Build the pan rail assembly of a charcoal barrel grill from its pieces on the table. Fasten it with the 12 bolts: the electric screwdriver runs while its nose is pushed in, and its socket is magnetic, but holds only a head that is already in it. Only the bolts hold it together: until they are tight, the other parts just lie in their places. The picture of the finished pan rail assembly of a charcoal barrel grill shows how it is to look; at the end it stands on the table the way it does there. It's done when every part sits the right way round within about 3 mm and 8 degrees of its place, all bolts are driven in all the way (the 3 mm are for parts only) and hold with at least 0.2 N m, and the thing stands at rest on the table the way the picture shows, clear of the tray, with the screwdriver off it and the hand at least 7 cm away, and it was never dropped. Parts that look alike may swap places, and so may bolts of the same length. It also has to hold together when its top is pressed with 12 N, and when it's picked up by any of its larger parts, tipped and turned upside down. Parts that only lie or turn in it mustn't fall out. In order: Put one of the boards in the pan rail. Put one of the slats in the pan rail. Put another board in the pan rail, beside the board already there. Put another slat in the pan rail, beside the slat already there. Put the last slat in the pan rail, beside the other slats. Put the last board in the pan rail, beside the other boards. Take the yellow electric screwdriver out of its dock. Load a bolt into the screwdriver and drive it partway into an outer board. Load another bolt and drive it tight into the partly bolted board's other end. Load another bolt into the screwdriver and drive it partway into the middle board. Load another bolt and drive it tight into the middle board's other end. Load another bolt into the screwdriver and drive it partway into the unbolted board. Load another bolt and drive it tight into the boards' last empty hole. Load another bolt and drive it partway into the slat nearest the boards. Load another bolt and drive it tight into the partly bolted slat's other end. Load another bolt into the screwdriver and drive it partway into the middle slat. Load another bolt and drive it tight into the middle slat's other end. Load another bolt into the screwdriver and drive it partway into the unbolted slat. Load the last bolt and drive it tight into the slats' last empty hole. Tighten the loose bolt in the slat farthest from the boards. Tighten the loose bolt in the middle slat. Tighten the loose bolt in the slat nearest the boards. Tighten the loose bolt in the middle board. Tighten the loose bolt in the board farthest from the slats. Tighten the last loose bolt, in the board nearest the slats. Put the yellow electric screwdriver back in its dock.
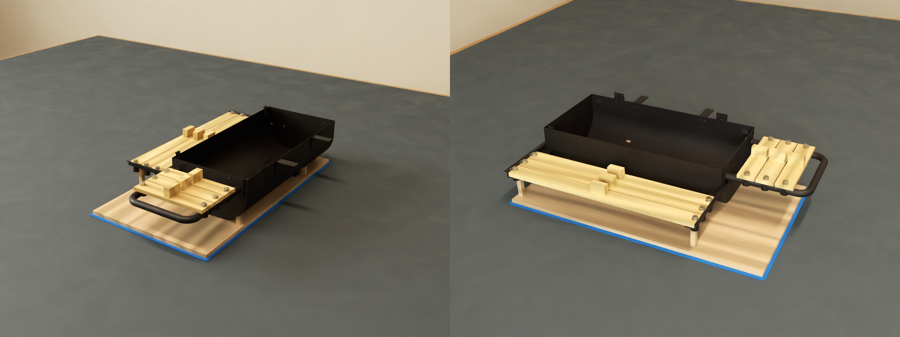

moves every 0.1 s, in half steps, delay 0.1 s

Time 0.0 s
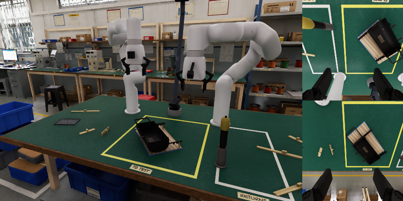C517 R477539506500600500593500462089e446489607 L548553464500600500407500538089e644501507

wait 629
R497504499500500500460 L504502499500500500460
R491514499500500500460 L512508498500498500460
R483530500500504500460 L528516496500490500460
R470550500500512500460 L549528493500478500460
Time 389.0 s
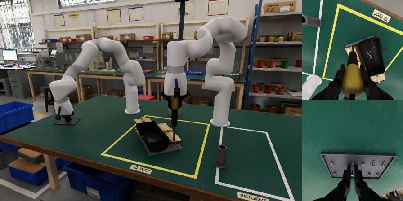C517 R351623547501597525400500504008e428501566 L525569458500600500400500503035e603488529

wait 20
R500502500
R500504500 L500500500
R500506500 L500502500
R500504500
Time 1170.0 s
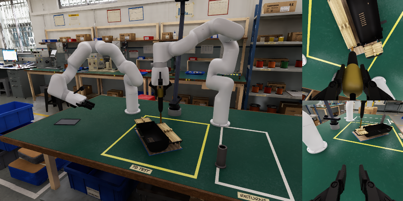C517 R397596540591542493493500400030e417505571 L511570513501600499400501503035e611488542

hold
hold
hold
hold
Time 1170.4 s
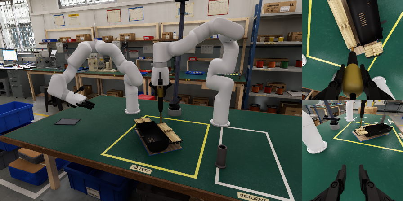C517 R397596540591542493493500400030e417505571 L511570513501600499400501503035e611488542

hold
hold
hold
hold
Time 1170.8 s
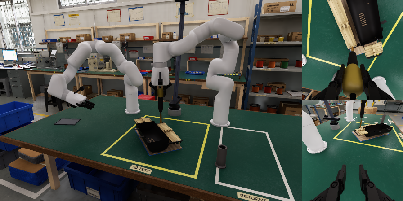C517 R397596540591542493493500400030e417505571 L511570513501600499400501503035e611488542

hold
hold
hold
hold
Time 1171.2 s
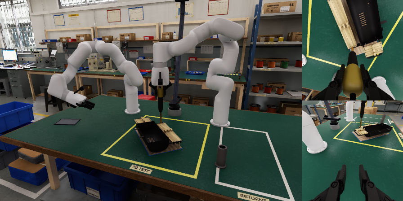C517 R397596540591542493493500400030e417505571 L511570513501600499400501503035e611488542

hold
hold
hold
hold
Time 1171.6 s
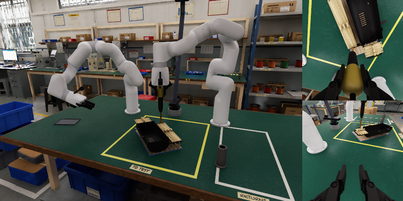C517 R397596540591542493493500400030e417505571 L511570513501600499400501503035e611488542

hold
hold
hold
hold
